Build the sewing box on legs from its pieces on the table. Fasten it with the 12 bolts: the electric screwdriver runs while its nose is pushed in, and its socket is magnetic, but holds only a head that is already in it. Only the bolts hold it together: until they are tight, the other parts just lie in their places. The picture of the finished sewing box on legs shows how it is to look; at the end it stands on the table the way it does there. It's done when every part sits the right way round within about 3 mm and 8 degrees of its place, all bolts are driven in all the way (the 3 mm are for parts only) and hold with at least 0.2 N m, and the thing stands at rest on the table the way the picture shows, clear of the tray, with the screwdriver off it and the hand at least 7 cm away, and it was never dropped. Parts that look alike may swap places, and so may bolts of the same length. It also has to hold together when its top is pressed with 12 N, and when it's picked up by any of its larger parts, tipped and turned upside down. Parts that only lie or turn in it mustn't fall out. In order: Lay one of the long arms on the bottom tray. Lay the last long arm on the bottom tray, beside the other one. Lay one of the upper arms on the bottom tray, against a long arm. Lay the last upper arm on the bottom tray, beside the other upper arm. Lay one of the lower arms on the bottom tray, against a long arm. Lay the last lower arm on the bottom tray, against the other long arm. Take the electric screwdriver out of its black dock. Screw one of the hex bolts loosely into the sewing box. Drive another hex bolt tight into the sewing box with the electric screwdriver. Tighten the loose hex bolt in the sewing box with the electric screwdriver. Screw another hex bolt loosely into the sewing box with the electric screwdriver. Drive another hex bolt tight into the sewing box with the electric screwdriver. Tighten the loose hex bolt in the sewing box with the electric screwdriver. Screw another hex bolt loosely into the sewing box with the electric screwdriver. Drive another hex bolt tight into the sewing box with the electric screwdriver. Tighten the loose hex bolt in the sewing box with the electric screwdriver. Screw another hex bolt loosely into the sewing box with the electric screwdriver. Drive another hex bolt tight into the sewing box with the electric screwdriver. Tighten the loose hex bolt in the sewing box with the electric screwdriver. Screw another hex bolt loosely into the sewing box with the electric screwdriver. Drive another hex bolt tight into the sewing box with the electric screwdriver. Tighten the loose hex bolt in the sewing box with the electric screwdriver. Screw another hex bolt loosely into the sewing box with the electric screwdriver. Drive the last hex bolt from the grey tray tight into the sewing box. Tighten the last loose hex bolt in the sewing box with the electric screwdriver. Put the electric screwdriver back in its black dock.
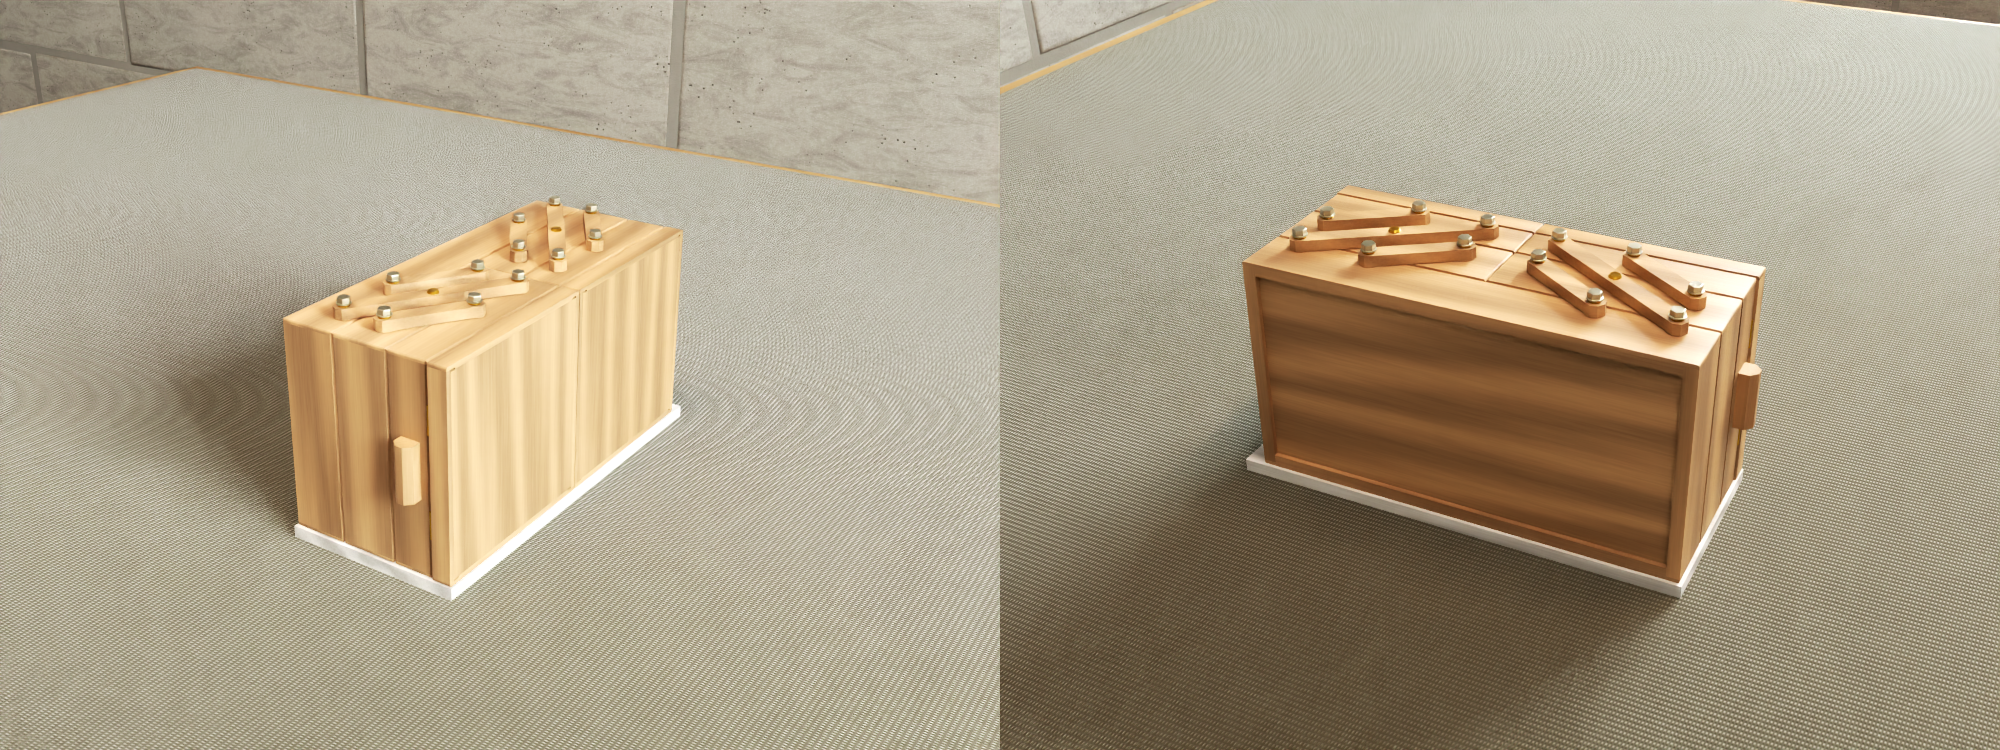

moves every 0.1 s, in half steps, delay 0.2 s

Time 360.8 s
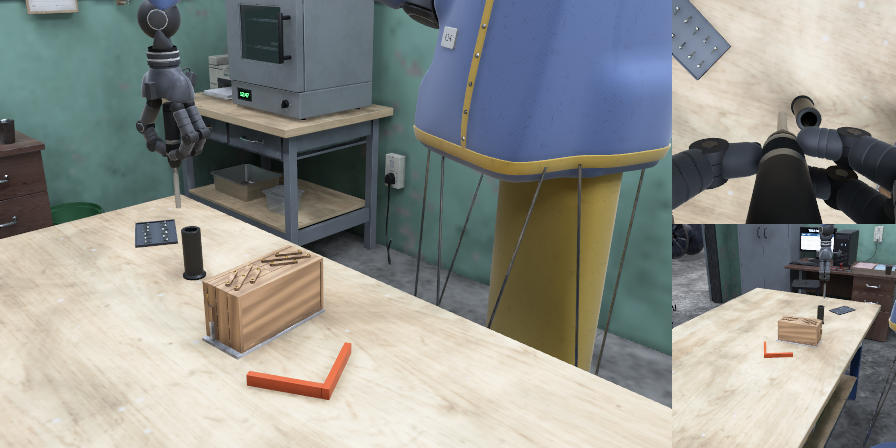C522 R416585563502600502583500445019t500475659i515518660m485515661e428463664

R457496543500536502500
R459498545500538502500e503514538
R459502545502538500500
R457504545500538500500
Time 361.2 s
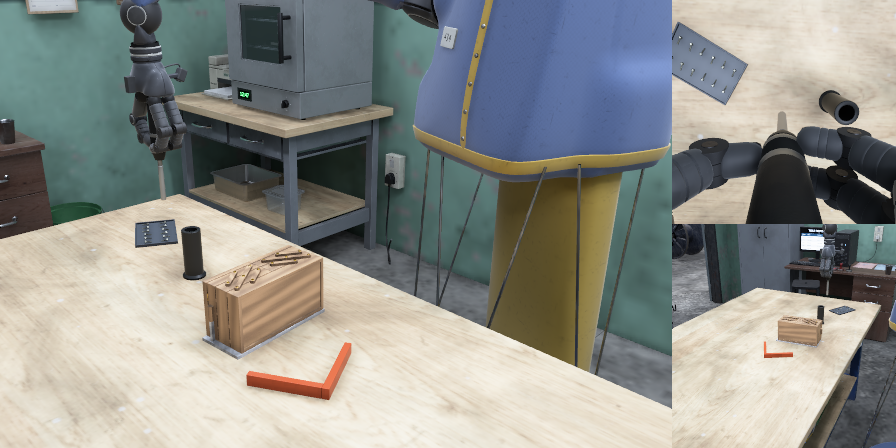C522 R406585573502600501564500423019t500475659i515518660m485515661e429466673

R459510541500536502500
R463516539500534502500e500522526
R472514532500528500500
R480508524500520502500
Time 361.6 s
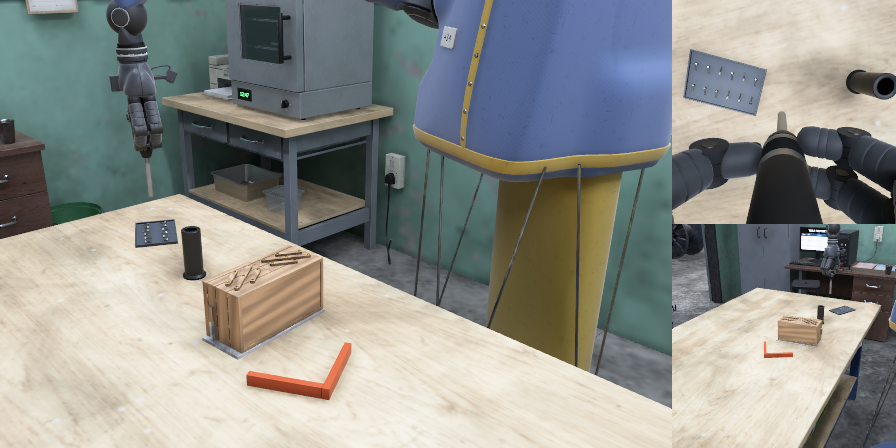C522 R397588583503600501540499408019t500475659i515518660m485515661e429470681

R490504514502512502500
hold
R502496498
hold
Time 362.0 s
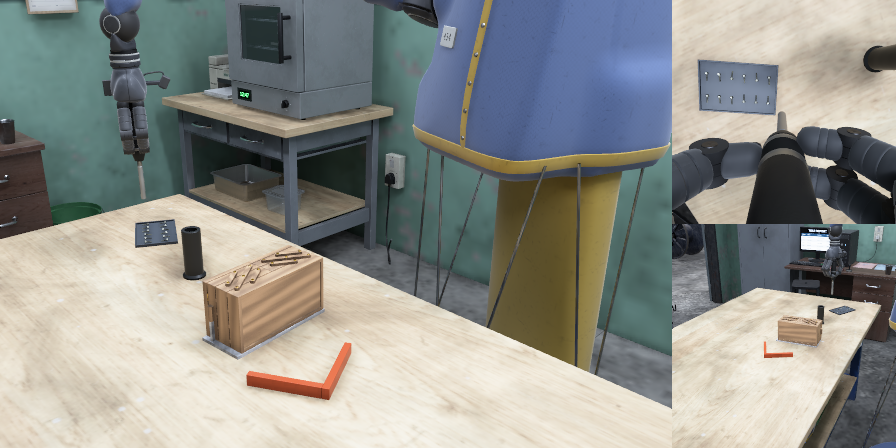C522 R392590587502600500527500404019t500475659i515518660m485515661e429472683

hold
hold
hold
hold
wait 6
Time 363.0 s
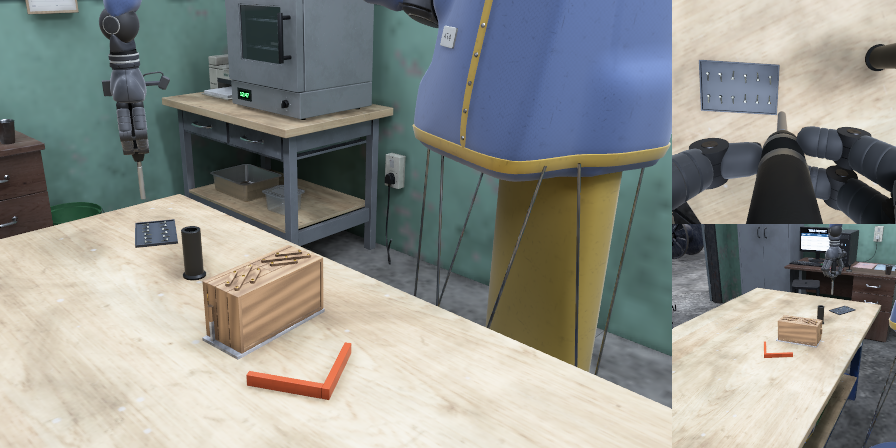C522 R392590587502600501528500404019t500475659i515518660m485515661e429472683

hold
hold
hold
hold
hold
hold
Rm500490495
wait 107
Ri500487493
hold
R504498500500506500500
R504502504500516500500
R506508506500526500500
R508512506500532500500
R510514506498536502500e500518512
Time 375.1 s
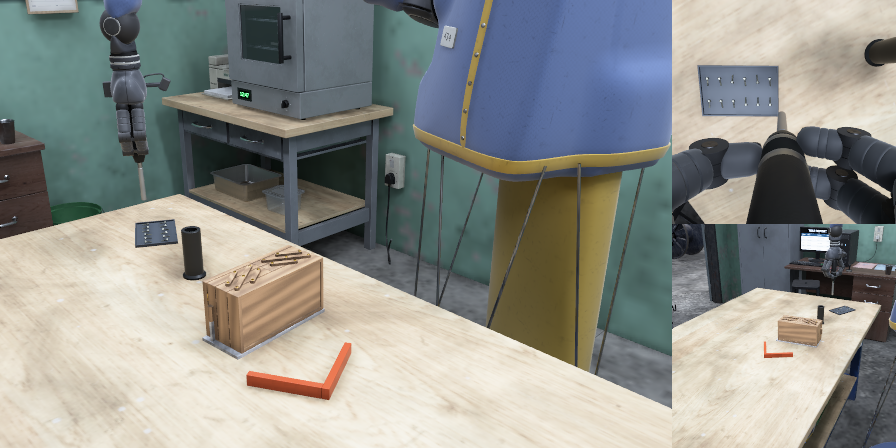C522 R393592588502600500517500401019t500475659i515518660m485515661e429474684

R510514508498538502500
R510514508500538500500
R508514508500536500500
R508516508500536500500
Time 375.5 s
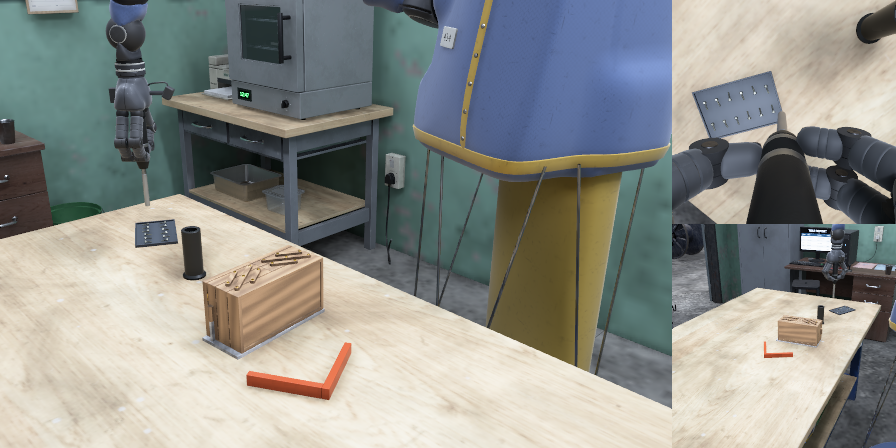C522 R394596590502600499489499401019t500475659i515518660m485515661e429477687

R510514510500538500500
R510514508500538500500e500516512
R510514508500536502500
R508514508500536502500
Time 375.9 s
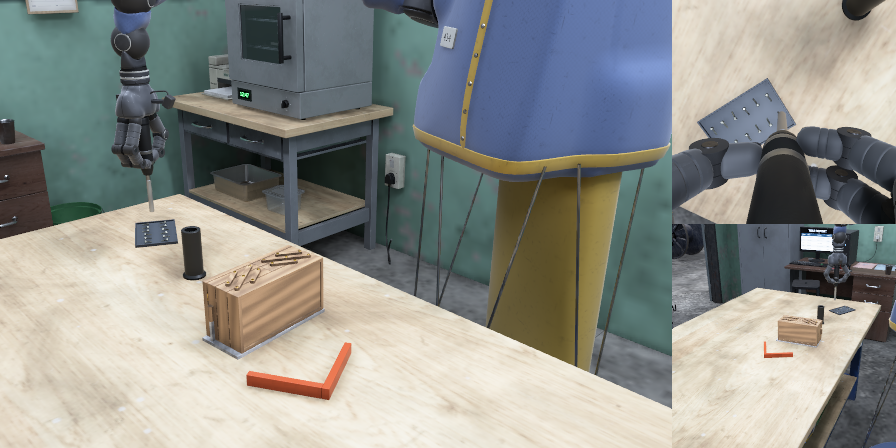C522 R395601592502600499458499409019t500475659i515518660m485515661e429481690

R508514508500538500500
R510514508500538500500
R510516510500538500500e502518514
R508514510498538500500
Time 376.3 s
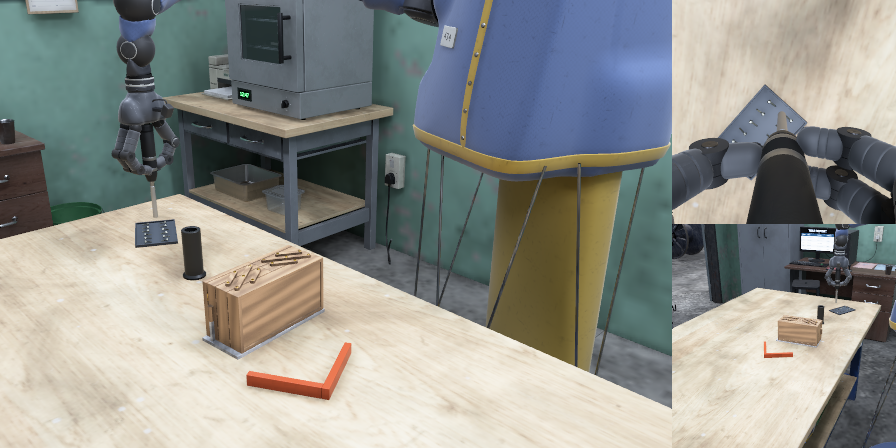C522 R397605594501600499437499423018t500475659i515518660m485515661e429485692

R510514508498536500500
R510514508500536500500
R510514508500536500500
R508514506500536502500e502514510
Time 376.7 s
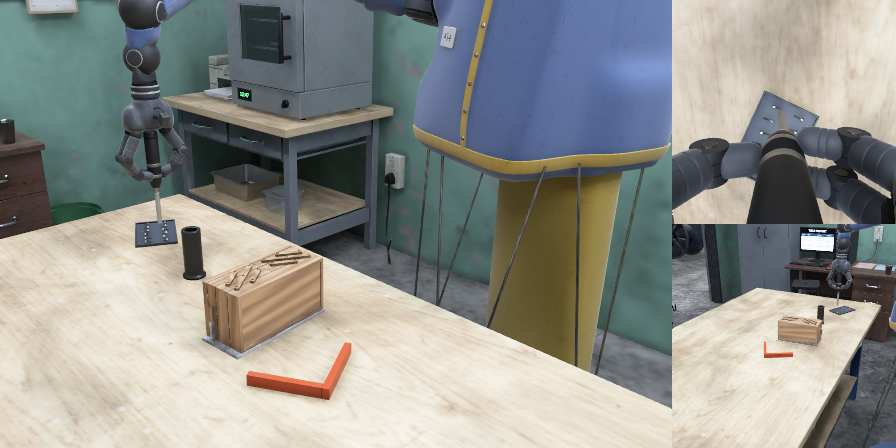C522 R398609596501600498418499443018t500475659i515518660m485515661e430489695

R510514508500536502500
R508510506500530500500
R506506504500522500500
R504502502500512500500
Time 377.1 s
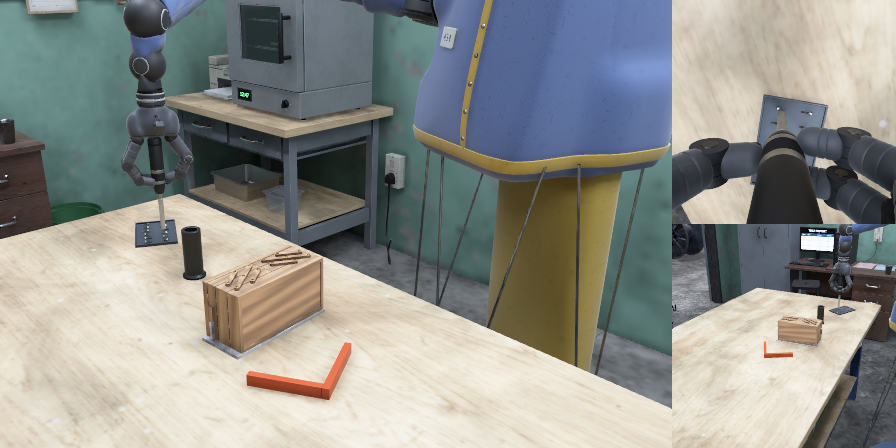C522 R399613598499600498405499469018t500475659i515518660m485515661e430492697

R504498500
hold
R504494498500500500500
hold
hold
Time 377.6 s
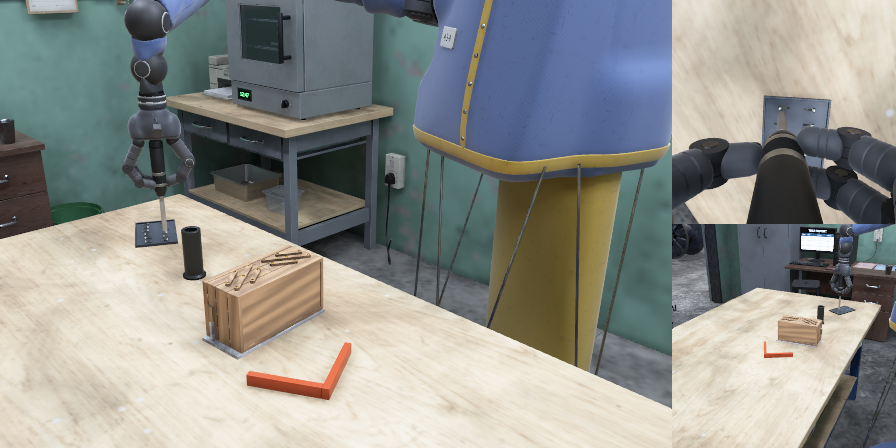C522 R399613598499600498404499472018t500475659i515518660m485515661e430493698

R502496500
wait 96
R504500496
R508510492
R510516492
R508514496
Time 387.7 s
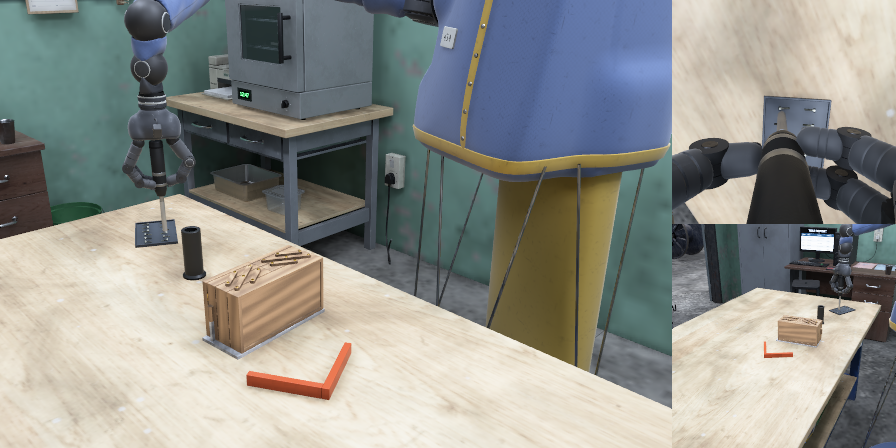C522 R400614598500600498404499472018t500475659i515518660m485515661e430494697

R504506498
R502502500
hold
hold
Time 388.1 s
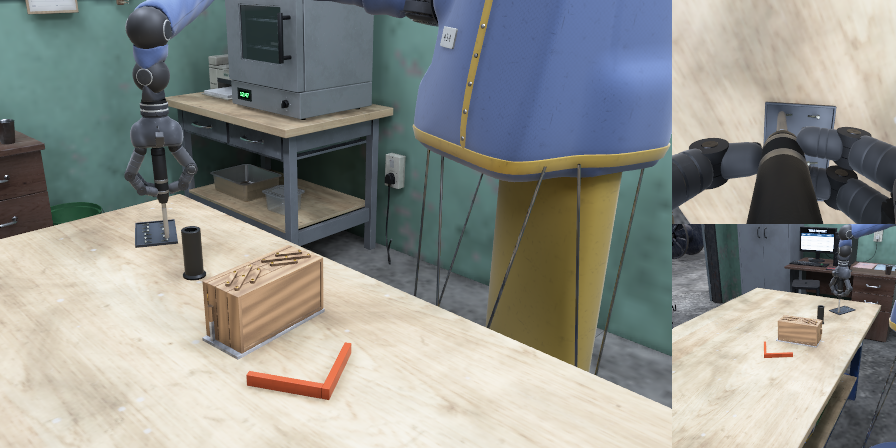C522 R400618597500600498404499472018t500475659i515518660m485515661e429495696

hold
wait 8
R502496498e500498498
R504498498
hold
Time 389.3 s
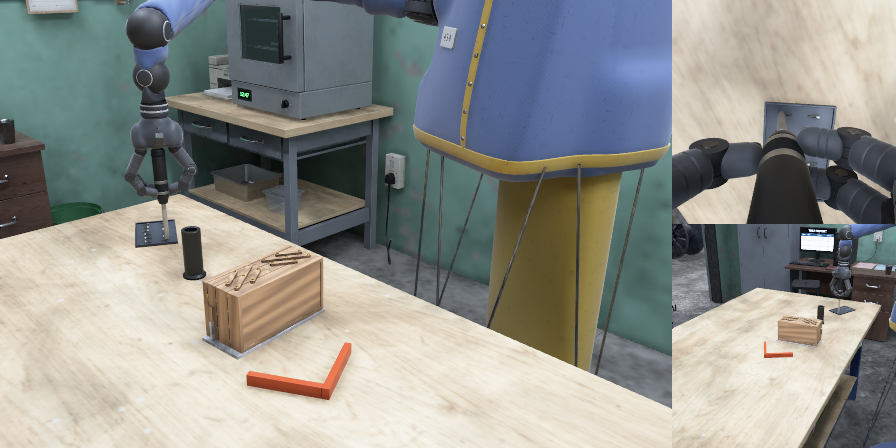C522 R400618597500600498404499472018t500475659i515518660m485515661e429495696

R502496500
hold
hold
hold
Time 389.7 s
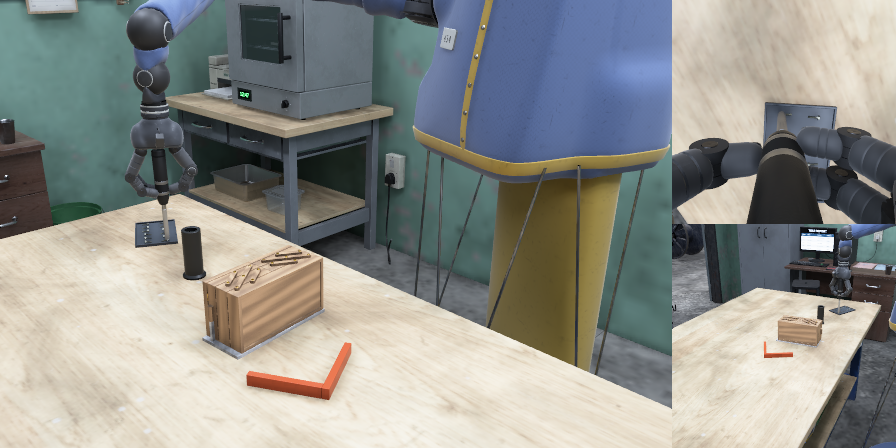C522 R400618597499600498404499472018t500475659i515518660m485515661e429495696

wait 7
R504498498
hold
hold
hold
hold
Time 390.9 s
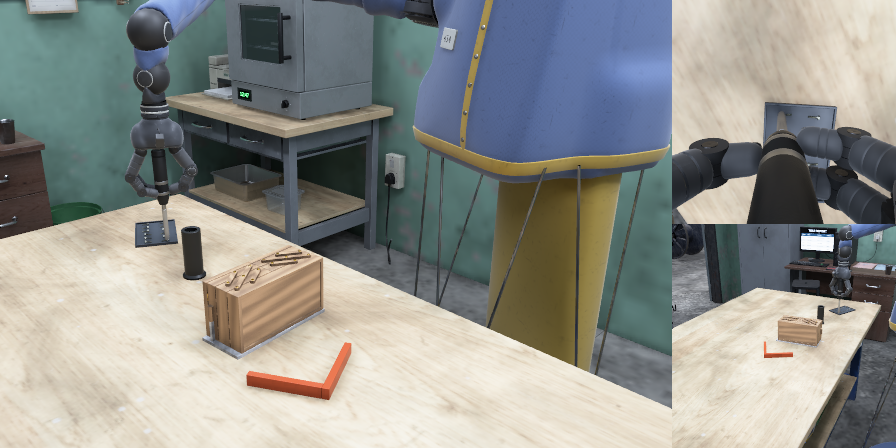C522 R401618597499600498404499472018t500475659i515518660m485515661e429495696

hold
hold
hold
hold
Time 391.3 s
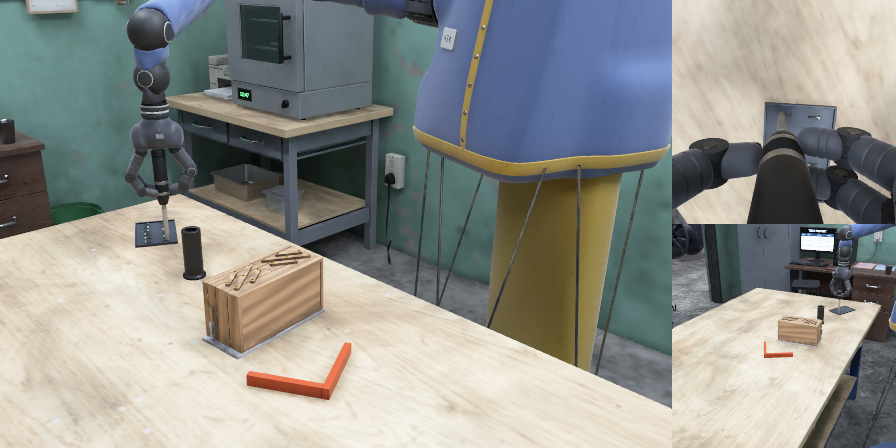C522 R401618597499600498404499472018t500475659i515518660m485515661e429495696

hold
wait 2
R502498500500498500500
R502498500500490500500
R502498500500482500500
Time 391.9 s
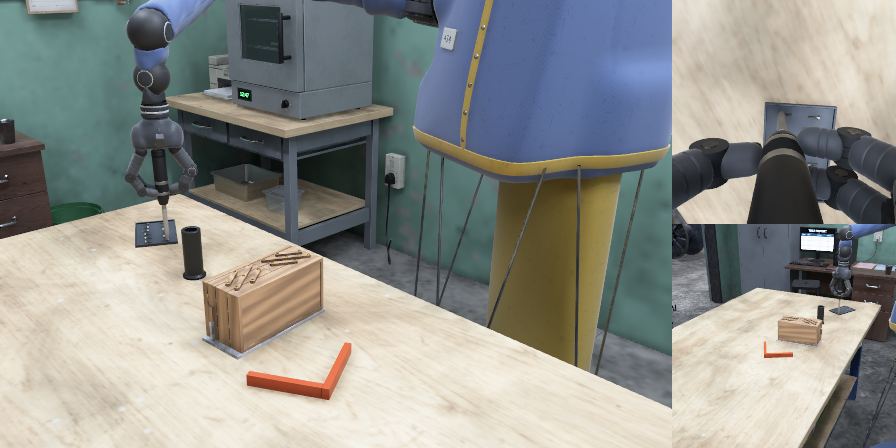C522 R401618597499600498404499471018t500475658i515518660m485515661e429495696

R502498500500472500500
R504498500500466500500
R504498500500464500500e500494498
R504498502500464500500
